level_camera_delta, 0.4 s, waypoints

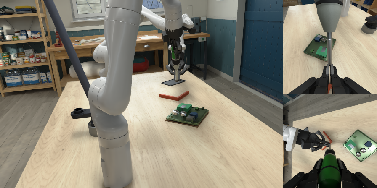R 147 203 1090, 10 88 46, 18 44 -88, 37. L 166 356 1197, -13 72 -69, -98 0 19, 2. Camera 1265, -2 34 94, 100 7 0

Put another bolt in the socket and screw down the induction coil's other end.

R500501501500500500492 L500501500499500500498
